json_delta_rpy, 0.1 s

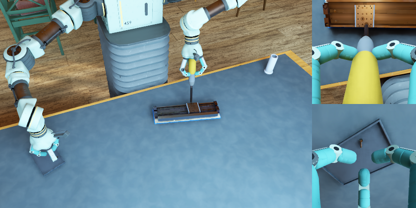R 506 -518 41, 1 0 -100, 74 -67 0, 25, tips 0 -21 132, 18 10 133, -18 11 132. L 409 158 180, 30 -3 -95, 25 -96 11, 24, tips 0 21 132, 16 -9 132, -18 -10 131. Base. Camera 1218 -331 986, -63 24 -73, 36 93 0

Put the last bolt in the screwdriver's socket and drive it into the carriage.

{"left": {"position": {"x": 0.3, "y": 1.6, "z": -0.1}, "grip": 0.07}}
